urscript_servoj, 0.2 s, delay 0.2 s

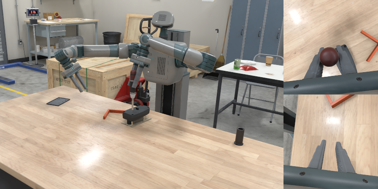R joints 87 53 -81 89 -61 94 -43, 572 -287 128, -29 43 -86, 93 -7 -35, 27. L joints 101 40 -77 110 -91 93 -129, 625 159 256, 32 -11 -94, -34 -94 0, 33. Torso joints 574. Camera 1917 1129 730, -78 -54 -31, -58 81 3
servoj([1.5138, 0.9324, -1.4180, 1.5573, -1.0652, 1.6480, -0.7488]) # right
rq_move(200) # right
servoj([1.7655, 0.6936, -1.3481, 1.9157, -1.5868, 1.6245, -2.2574]) # left
rq_move(189) # left
set_torso([0.574])

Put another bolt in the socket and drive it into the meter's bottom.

servoj([1.5487, 1.1004, -1.4746, 1.6785, -1.3768, 1.6518, -0.5381]) # right
rq_move(186) # right
servoj([1.7519, 0.6974, -1.3545, 1.9268, -1.6012, 1.6144, -2.2517]) # left
rq_move(224) # left
set_torso([0.584])
